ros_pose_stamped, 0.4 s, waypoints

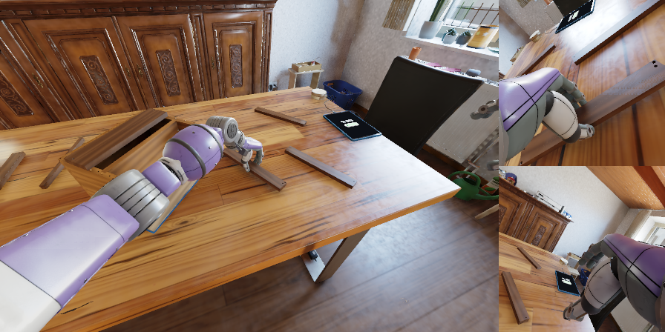R 529 -335 325, 54 19 -82, 81 11 57, 77, tips 15 0 124, 24 90 126, 6 94 125, -10 40 66. L 701 103 31, 0 0 -100, -84 55 -1, 30, tips 15 -24 124, 23 -69 126, 6 -69 125, -10 -43 56. Base. Head 11 43. Camera 181 15 516, 72 14 -68, 18 -98 0
right_pose: {position: {x: 0.5286, y: -0.3353, z: 0.3253}, orientation: {x: 0.612, y: 0.730, z: 0.260, w: 0.154}}
right_gripper: {position: 0.0766}
right_thumb: {thumb_x: 0.0153, thumb_y: 0.0001, thumb_z: 0.1244}
right_index: {index_x: 0.0237, index_y: 0.0897, index_z: 0.1256}
right_middle: {middle_x: 0.0059, middle_y: 0.0937, middle_z: 0.1253}
right_ring: {ring_x: -0.0101, ring_y: 0.0403, ring_z: 0.0665}
left_pose: {position: {x: 0.7009, y: 0.1032, z: 0.0313}, orientation: {x: -0.475, y: 0.880, z: -0.003, w: 0.001}}
left_gripper: {position: 0.0303}
left_thumb: {thumb_x: 0.0155, thumb_y: -0.0237, thumb_z: 0.1243}
left_index: {index_x: 0.0231, index_y: -0.0689, index_z: 0.1255}
left_middle: {middle_x: 0.0062, middle_y: -0.0691, middle_z: 0.1250}
left_ring: {ring_x: -0.0099, ring_y: -0.0434, ring_z: 0.0559}
base: {forward: 0.0000, left: 0.0000, turn_left: 0.000}
head: {pan: 0.186, tilt: 0.746}

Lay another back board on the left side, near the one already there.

right_pose: {position: {x: 0.5052, y: -0.2895, z: 0.3787}, orientation: {x: 0.446, y: 0.813, z: 0.319, w: 0.196}}
right_gripper: {position: 0.0586}
right_thumb: {thumb_x: 0.0153, thumb_y: 0.0126, thumb_z: 0.1243}
right_index: {index_x: 0.0238, index_y: 0.0847, index_z: 0.1256}
right_middle: {middle_x: 0.0058, middle_y: 0.0850, middle_z: 0.1253}
right_ring: {ring_x: -0.0101, ring_y: 0.0403, ring_z: 0.0655}
left_pose: {position: {x: 0.6822, y: 0.0930, z: 0.0888}, orientation: {x: -0.485, y: 0.872, z: -0.011, w: -0.070}}
left_gripper: {position: 0.0160}
left_thumb: {thumb_x: 0.0195, thumb_y: -0.0612, thumb_z: 0.1093}
left_index: {index_x: 0.0209, index_y: -0.0478, index_z: 0.1185}
left_middle: {middle_x: 0.0059, middle_y: -0.0518, middle_z: 0.1183}
left_ring: {ring_x: -0.0098, ring_y: -0.0430, ring_z: 0.0558}
base: {forward: -0.0002, left: 0.0003, turn_left: 0.000}
head: {pan: 0.183, tilt: 0.747}
